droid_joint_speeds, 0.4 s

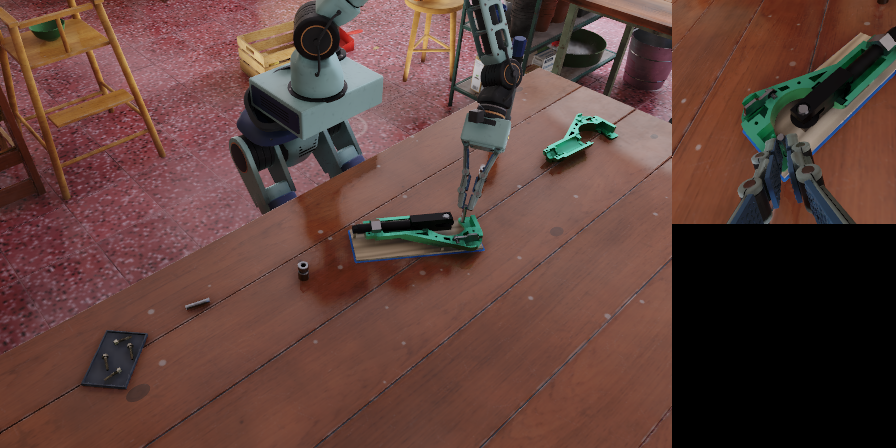R joints -51 41 -27 116 -47 38 134, 499 32 62, 32 -62 -72, -89 -45 -1, 8. Torso joints 280. Base. Camera 1043 -822 880, -56 49 -68, 66 75 0

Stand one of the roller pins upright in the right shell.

[0.00, 0.03, 0.00, -0.01, 0.00, -0.01, 0.01, 1.00, 0.000, 0.000, 0.000, 0.000]
